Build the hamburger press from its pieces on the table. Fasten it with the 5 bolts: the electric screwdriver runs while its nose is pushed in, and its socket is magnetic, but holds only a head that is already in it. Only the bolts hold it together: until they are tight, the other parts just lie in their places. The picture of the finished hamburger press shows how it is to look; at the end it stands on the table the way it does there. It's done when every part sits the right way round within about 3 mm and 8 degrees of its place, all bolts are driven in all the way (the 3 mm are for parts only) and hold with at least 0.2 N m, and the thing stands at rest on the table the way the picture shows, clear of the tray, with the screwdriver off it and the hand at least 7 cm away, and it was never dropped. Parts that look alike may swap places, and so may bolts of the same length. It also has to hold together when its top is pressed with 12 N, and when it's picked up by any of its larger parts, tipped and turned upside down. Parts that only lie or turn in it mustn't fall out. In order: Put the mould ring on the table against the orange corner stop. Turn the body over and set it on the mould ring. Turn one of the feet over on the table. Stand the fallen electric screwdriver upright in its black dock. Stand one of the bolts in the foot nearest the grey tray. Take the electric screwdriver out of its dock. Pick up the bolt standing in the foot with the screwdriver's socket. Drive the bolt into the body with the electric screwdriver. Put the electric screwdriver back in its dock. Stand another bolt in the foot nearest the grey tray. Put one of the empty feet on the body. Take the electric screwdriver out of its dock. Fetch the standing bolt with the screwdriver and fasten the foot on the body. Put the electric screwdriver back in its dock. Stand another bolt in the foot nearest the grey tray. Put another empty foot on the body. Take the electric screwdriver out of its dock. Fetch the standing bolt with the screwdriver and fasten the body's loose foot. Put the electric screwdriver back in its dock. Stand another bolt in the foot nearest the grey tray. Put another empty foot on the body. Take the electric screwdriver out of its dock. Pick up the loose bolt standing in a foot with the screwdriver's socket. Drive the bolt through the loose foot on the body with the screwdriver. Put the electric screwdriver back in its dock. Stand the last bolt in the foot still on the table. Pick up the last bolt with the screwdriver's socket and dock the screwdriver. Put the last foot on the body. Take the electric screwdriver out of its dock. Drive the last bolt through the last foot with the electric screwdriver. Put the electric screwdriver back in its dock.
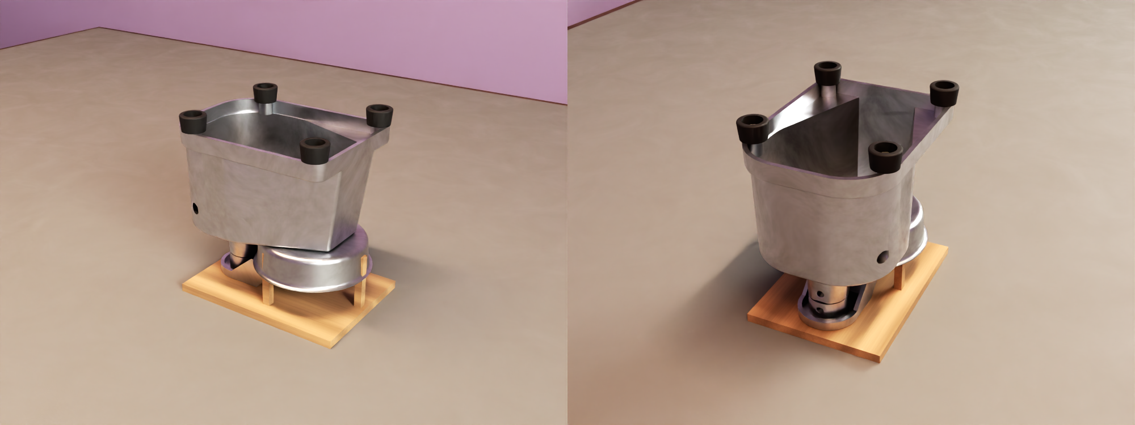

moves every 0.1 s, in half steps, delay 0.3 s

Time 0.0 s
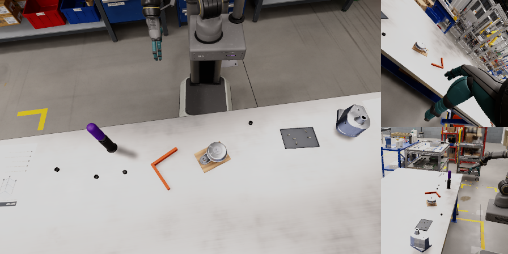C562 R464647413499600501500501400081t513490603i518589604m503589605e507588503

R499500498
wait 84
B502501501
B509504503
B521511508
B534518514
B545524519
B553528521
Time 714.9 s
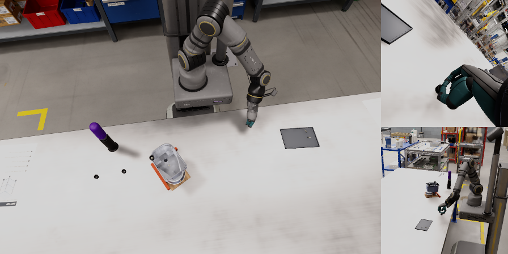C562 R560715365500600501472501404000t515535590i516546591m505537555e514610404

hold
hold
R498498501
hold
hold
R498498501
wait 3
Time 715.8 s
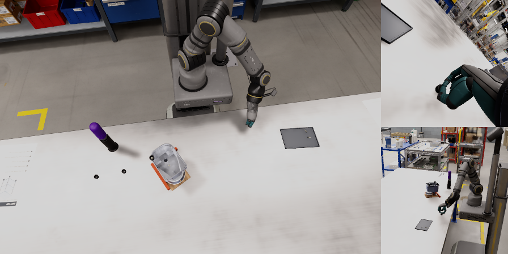C562 R560715365500600501472501404000t515535590i516546591m505537555e514610404

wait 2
Rt500501500
Rt500501500i500499500
Rt500499500i500501500
Rt500498500i500502500
Rt500497500i500503500
Rt500493500i499505500m500500502
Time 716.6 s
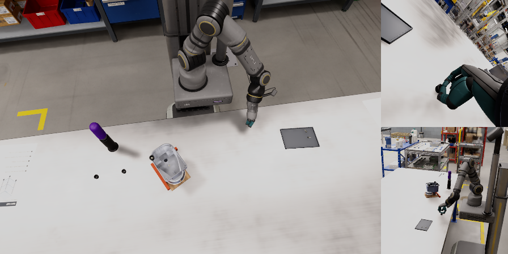C562 R560715365500600501472501404000t515535590i516546591m505537555e514610404

Rm500499505
Rm500500505
Ri500502501m500500504
hold
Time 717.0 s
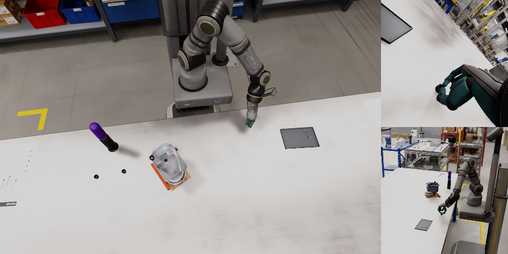C562 R560715365500600501472501404000t515532590i516549591m505537556e514610404

R497498499t500499501m500500502
R496496500
R491496500
R488496502
R483498502
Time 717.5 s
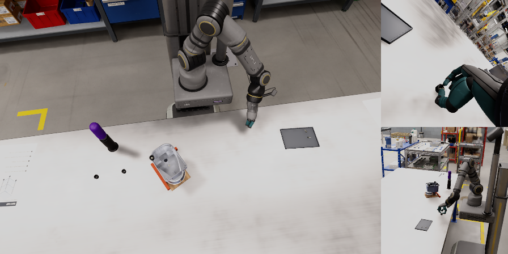C562 R560715365500600501472501404005t515527590i515552592m505537561e514610404

R480500504
R480500504
hold
hold
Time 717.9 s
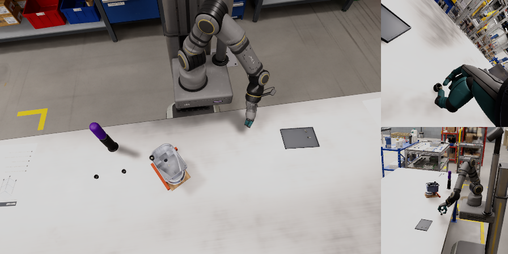C562 R558714365500600501472501404005t515527591i515552592m505537562e513609405

hold
hold
hold
hold
